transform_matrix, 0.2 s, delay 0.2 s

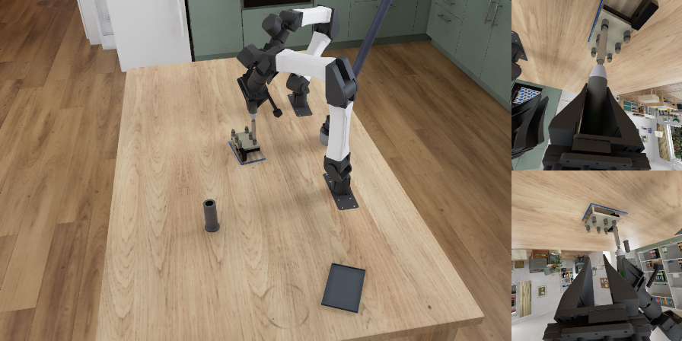R 226 -163 201, 53 52 -67, -71 71 -1, 22. L 306 14 193, 22 -57 -79, 94 35 0, 32. Camera 510 1535 1064, -11 -79 -60, -99 16 -4
right matrix: -0.470 -0.709 0.526 0.226 -0.481 0.705 0.521 -0.163 -0.740 -0.008 -0.672 0.201; gripper: 0.022
left matrix: -0.275 0.936 0.219 0.306 0.739 0.352 -0.574 0.014 -0.615 0.004 -0.789 0.193; gripper: 0.032

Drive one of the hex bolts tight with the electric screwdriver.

right matrix: -0.468 -0.709 0.527 0.226 -0.480 0.705 0.522 -0.163 -0.742 -0.009 -0.670 0.201
left matrix: -0.276 0.936 0.218 0.306 0.741 0.352 -0.573 0.014 -0.613 0.003 -0.790 0.190; gripper: 0.027
